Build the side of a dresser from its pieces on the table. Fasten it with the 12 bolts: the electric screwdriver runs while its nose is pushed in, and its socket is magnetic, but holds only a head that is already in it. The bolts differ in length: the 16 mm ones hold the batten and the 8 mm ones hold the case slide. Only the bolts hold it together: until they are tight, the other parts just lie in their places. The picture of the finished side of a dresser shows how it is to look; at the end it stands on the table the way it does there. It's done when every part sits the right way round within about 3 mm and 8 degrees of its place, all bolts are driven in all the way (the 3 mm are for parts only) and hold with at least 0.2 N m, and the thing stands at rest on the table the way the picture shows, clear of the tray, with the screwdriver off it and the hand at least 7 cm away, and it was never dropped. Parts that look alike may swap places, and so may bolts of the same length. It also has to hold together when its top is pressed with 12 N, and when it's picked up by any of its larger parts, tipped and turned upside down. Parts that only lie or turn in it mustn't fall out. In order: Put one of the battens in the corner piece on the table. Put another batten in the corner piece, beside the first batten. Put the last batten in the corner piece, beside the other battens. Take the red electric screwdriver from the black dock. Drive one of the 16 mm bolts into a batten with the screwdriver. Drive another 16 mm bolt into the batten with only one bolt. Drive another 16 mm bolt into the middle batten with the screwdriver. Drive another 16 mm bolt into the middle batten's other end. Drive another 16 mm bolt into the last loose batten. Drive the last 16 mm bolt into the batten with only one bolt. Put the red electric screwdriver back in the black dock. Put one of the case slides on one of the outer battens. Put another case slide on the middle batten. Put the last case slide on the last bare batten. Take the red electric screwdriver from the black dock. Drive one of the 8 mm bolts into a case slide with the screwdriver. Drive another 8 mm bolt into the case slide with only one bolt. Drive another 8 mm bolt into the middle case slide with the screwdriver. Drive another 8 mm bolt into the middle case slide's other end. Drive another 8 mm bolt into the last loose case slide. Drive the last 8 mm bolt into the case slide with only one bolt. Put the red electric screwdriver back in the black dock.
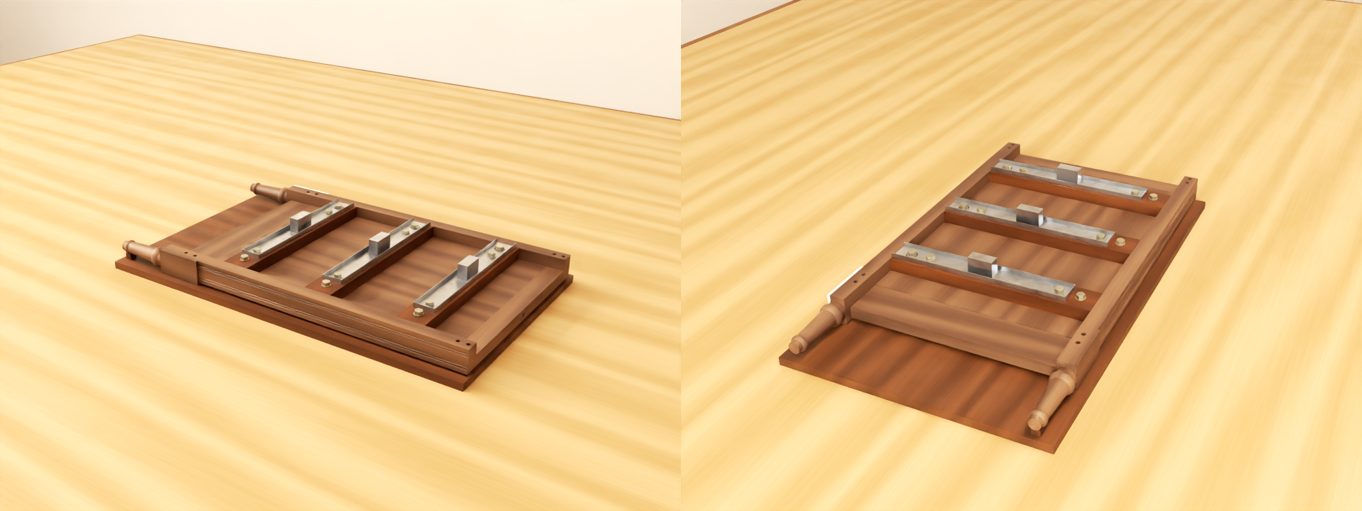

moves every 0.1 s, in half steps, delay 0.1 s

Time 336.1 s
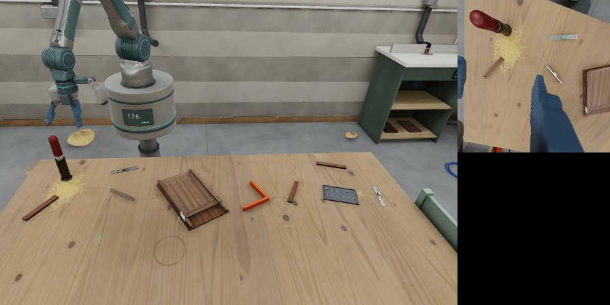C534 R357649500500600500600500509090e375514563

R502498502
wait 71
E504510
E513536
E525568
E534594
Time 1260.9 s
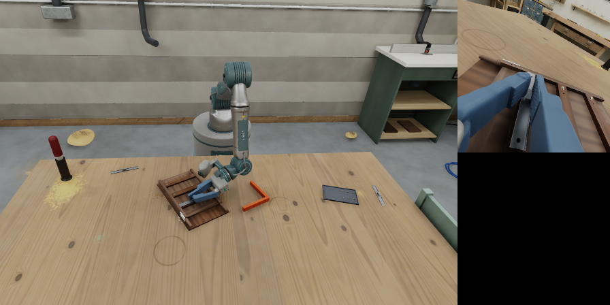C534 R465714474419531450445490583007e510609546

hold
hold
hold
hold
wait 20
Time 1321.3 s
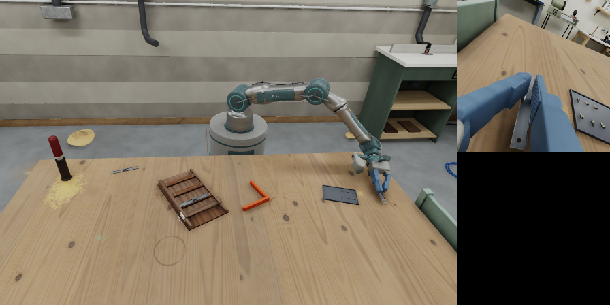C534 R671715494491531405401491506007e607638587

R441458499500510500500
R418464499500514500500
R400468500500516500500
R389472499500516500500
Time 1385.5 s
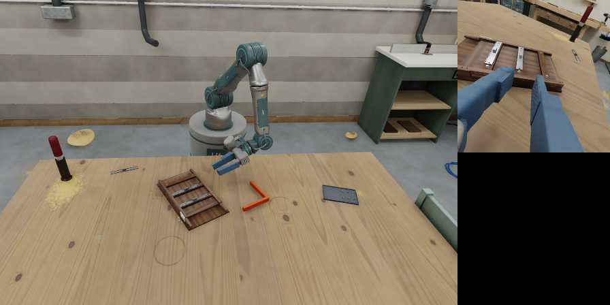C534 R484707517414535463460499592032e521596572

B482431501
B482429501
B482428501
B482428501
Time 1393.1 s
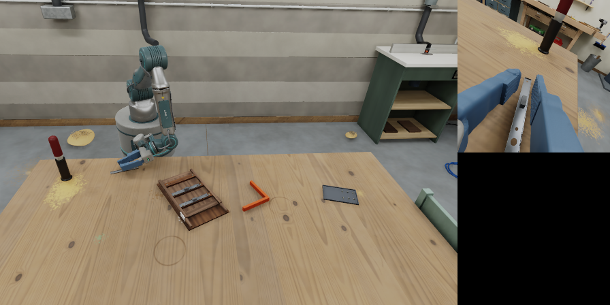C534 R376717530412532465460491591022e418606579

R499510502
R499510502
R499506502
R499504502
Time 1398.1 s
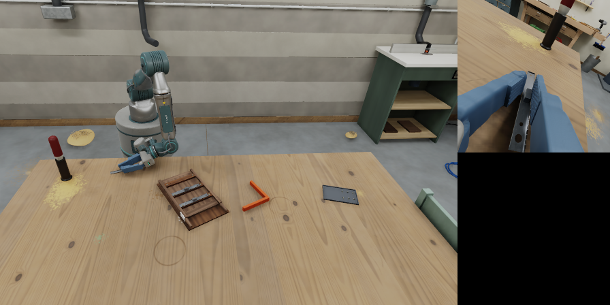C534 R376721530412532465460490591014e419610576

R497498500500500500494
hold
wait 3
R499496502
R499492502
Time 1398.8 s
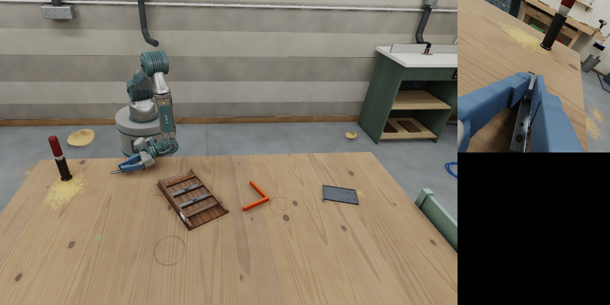C534 R376721530412532465460490591007e419609576

R499488502
R499486502
R499482502
R497482503
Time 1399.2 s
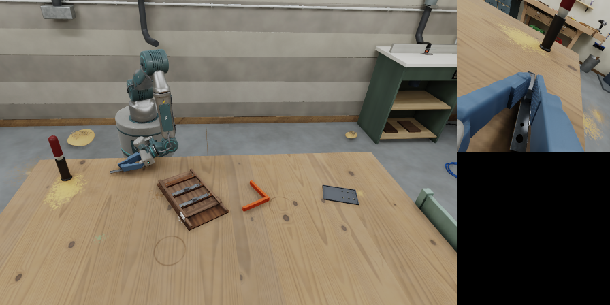C534 R376719530412532465460490591007e419607578

R497486503
hold
hold
hold
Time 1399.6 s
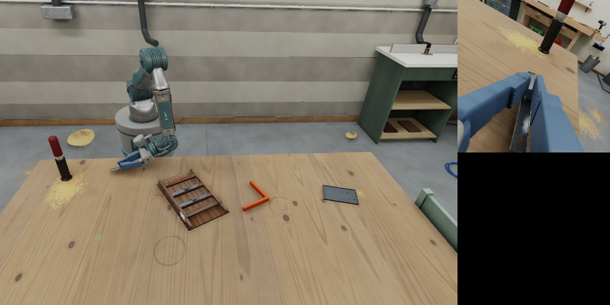C534 R376717530412532465460490591007e418606579

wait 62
R500486500
R503470500500502500500
R507458501501514496500
R513456503502530488500
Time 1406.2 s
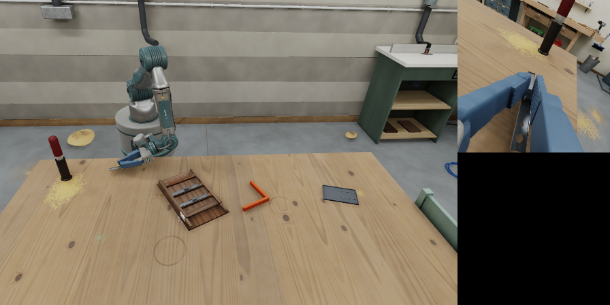C534 R376713530411532466462490592007e417603581

R522460501505542481500
R528466501506548475500
R532472498505550471500
R533478497501550468500
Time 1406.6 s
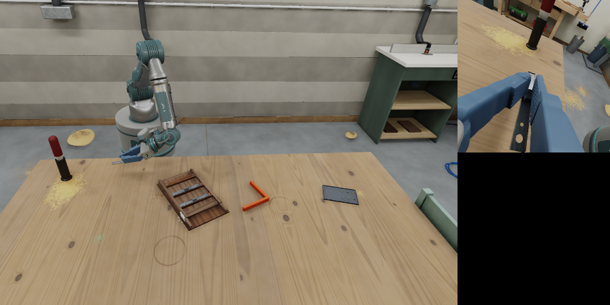C534 R381706530410543490485491598007e414600583

R536482494497550468500
R537484493496550469500
R540486491495550470500
R543488491492550471500
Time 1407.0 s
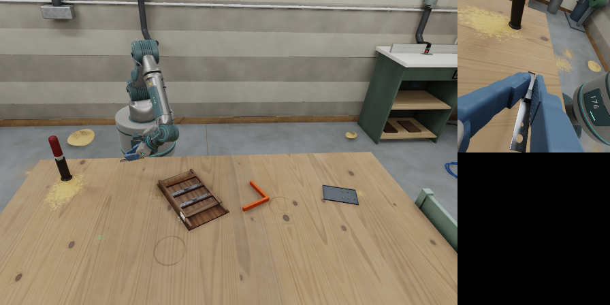C534 R390702528427564523523491597007e407600579

R545488490489550473500
R549488489487552476500
R551490488488554479500
R552492488487556482500
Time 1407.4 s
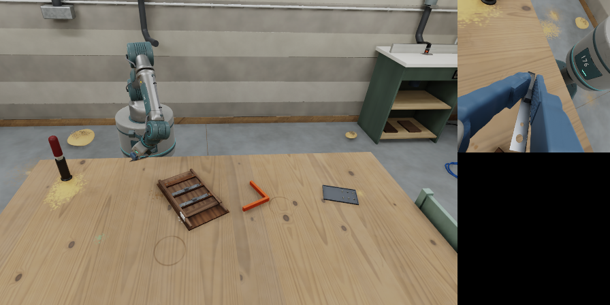C534 R399700525449577538551491586007e404601577

R552494489490556487500
R553492490491558492500
R553496486493558496500
R554498486498560499500
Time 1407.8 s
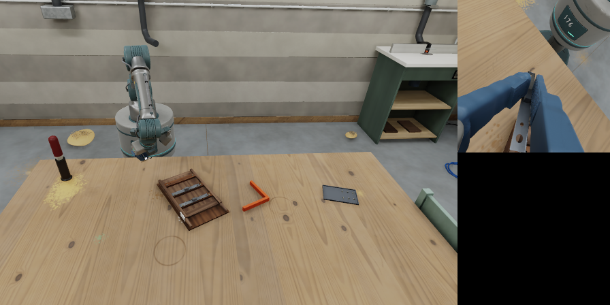C534 R412698522477584548583491556007e401604573

R556502485504558501500
R556500485511558501500
R553502487516556502500
R552506488522556502500
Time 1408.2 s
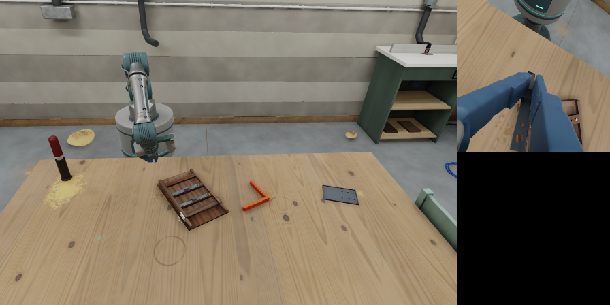C534 R423698519496583556597490522007e401610568

R551508488527554499500
R551508487528552497500
R550506488530550492500
R547506488531550489500
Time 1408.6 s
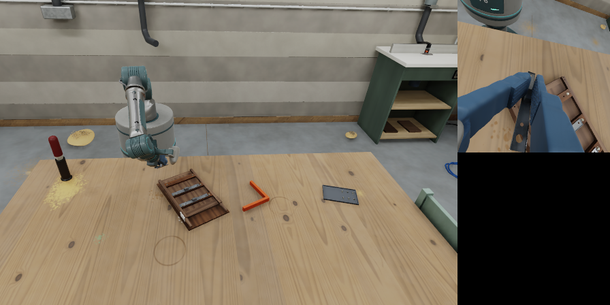C534 R436700515523570568597490478007e399626558

R545508488530548487500
R544510487531548484500
R544512487530550482500
R541516485527550480500
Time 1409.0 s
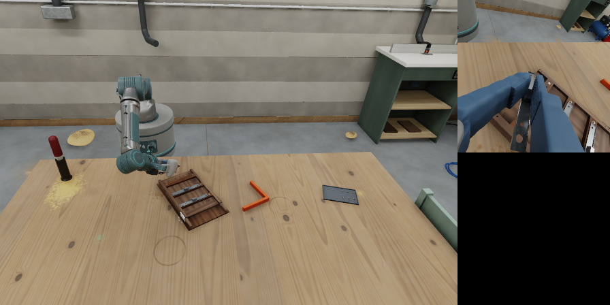C534 R446702512552551568582490444007e395633554

R536520486521548480500
R529526490515544482500
R520528494509532489500
R512526499504518495500
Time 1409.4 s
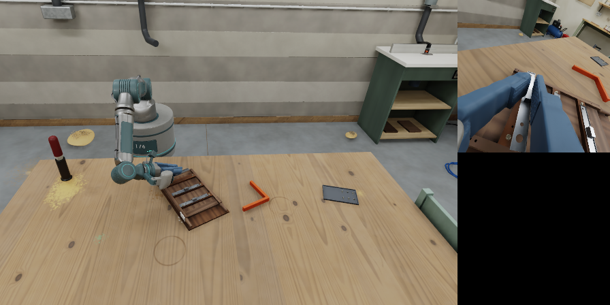C534 R453706508578534553559490420007e391633553

R506520501
R501508502500502500500
hold
hold
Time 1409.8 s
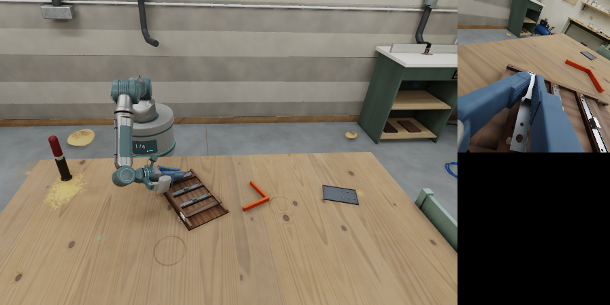C534 R454710508581532550555490417007e391634553

hold
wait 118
R497500505502500499500
R494506508
R492508509
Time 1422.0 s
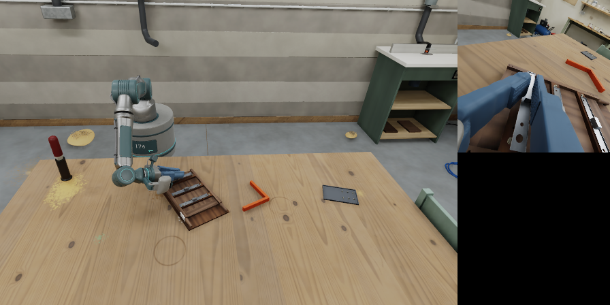C534 R454710508581532550555491417007e391634553

R494508508500502497500
R497506505
R497506503500500500500
R498502501
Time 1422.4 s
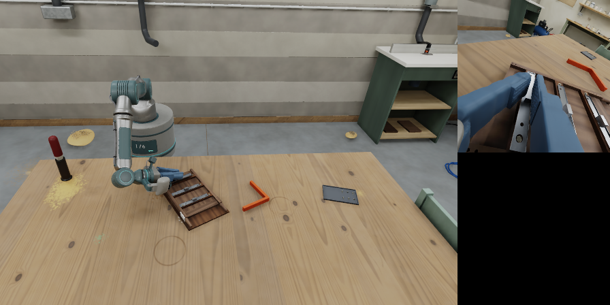C534 R453713509581531549554490416007e390635552

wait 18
R500498503
hold
R503500503
R501502502
R501504502
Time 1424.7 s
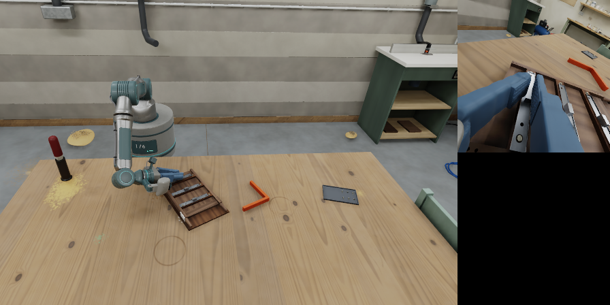C534 R453713510581531549554491417007e391635552

R498502501
R500500503
R498500504
hold
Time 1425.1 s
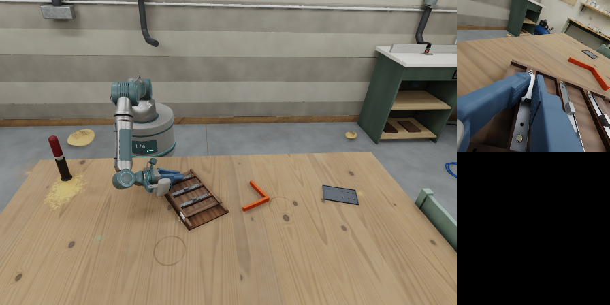C534 R453714510581531549554490417007e391636552

hold
hold
hold
hold
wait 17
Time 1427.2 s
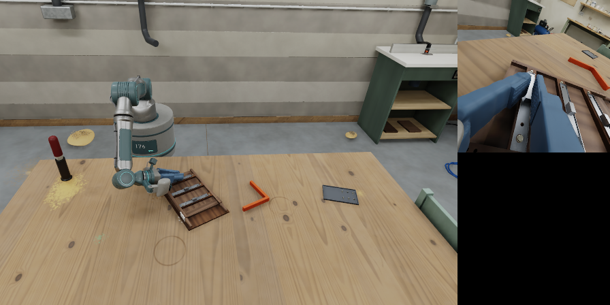C534 R453714510581531549554490417007e390636552

hold
hold
hold
hold
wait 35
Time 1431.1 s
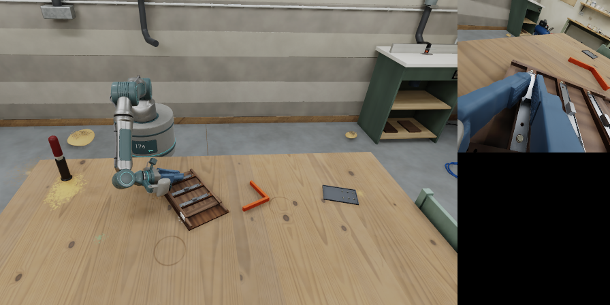C534 R453714510581531549554490417007e390636552

hold
hold
hold
hold
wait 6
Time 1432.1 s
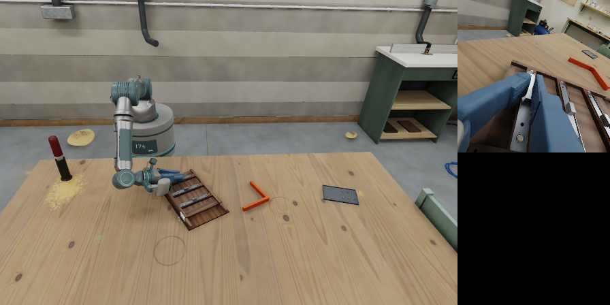C534 R453714510581531549554490417007e390636552

hold
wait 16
R500498503500500500519
hold
hold
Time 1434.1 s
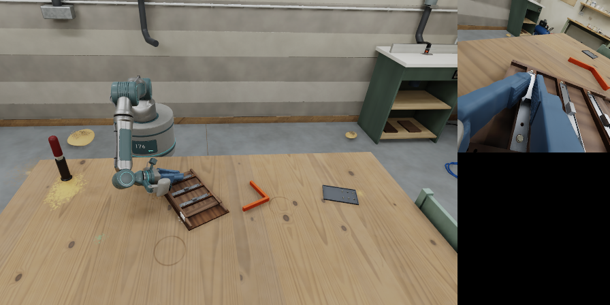C534 R453714510581531549554490417007e390636552

hold
hold
R500496500
hold
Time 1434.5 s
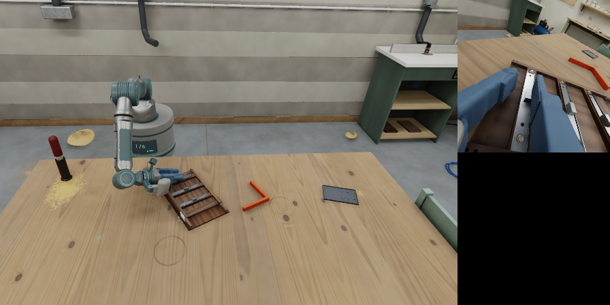C534 R453714510581531549554491417026e391636552

R500494500
R500492500
R500488500
R501488502
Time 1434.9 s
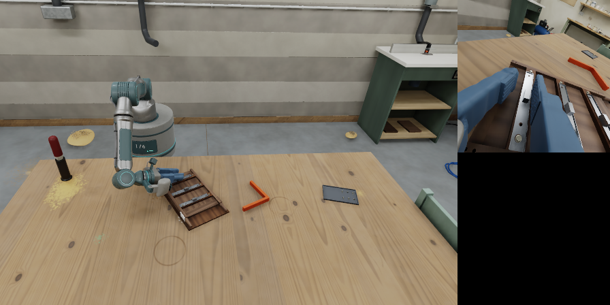C534 R453714509581531549554491417026e391635552

R501488502
R500488500
R500490500
hold
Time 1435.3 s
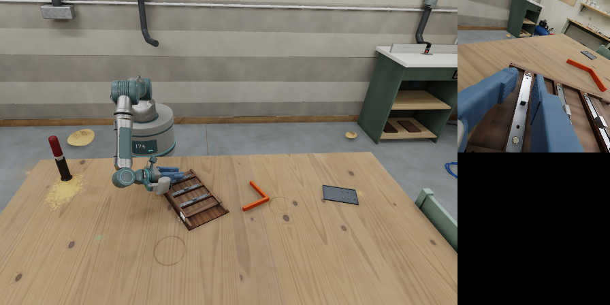C534 R453712509581531549554491417026e391634553

hold
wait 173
R497494503
R488482505500502500500
R477466510500504500536
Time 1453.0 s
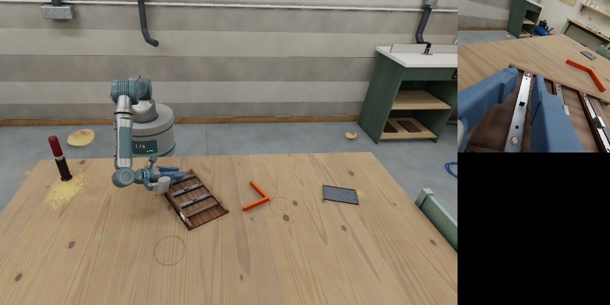C534 R453711509581531549554491417026e391634553

R465450512500514497500
R457440515500522494500
R446428518502530493500
R437422519503536492500
